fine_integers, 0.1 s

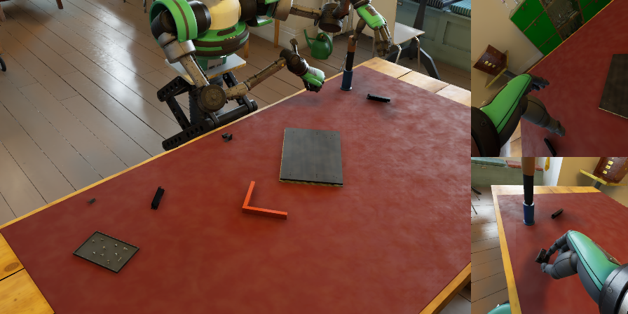R 335 262 824, -30 30 -91, 70 72 1, 8, tips 17 31 125, 16 61 126, 7 45 64, -10 42 57, -21 41 52. L 573 235 1077, 0 0 -100, -100 0 0, 96, tips 15 12 123, 21 -106 124, 4 -106 125, -13 -107 122, -28 -104 102. Base. Camera 1450 -1120 1720, -62 54 -58, 66 75 0
33485,26223,82396,-10256,-25355,-2335,751,1653,3055,12497,1598,6148,12577,675,4464,6434,-973,4181,5736,-2146,4130,5223,57342,23483,107679,22216,-22209,59,9600,1502,1198,12309,2112,-10565,12424,395,-10618,12530,-1256,-10691,12154,-2815,-10438,10222,0,0,0

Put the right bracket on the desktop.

33581,26027,82442,-10246,-25335,-2365,0,1746,3957,12288,1737,5240,12281,673,4464,6422,-983,4165,5779,-2074,4047,5297,57433,23227,107682,22227,-22220,16,9600,1502,1198,12309,2112,-10565,12424,395,-10618,12530,-1256,-10691,12154,-2815,-10438,10222,1175,-2809,4
